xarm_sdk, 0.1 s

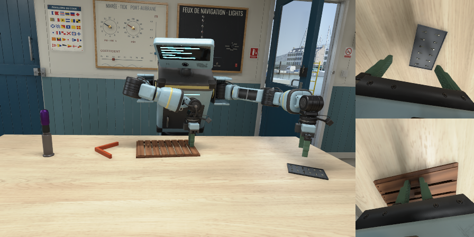R 413 7 788, 0 -1 -100, 100 6 0, 25. L 652 470 848, 0 1 -100, 89 -46 0, 110. Base. Camera 1539 -194 1194, -97 11 -23, 10 99 4
right.set_servo_cartesian([413.4, 6.7, 787.8, -180.0, 0.4, 93.7])
right.set_gripper_position(192)
left.set_servo_cartesian([652.4, 469.9, 847.9, -179.9, -0.3, 62.6])
left.set_gripper_position(850)
base.move(0.0, 0.0, 0.0)

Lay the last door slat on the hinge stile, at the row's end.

right.set_servo_cartesian([413.4, 6.9, 787.8, -180.0, 0.3, 93.7])
right.set_gripper_position(245)
left.set_servo_cartesian([652.3, 469.7, 847.6, -179.9, -0.3, 62.6])
base.move(0.1, -0.2, 0.0)
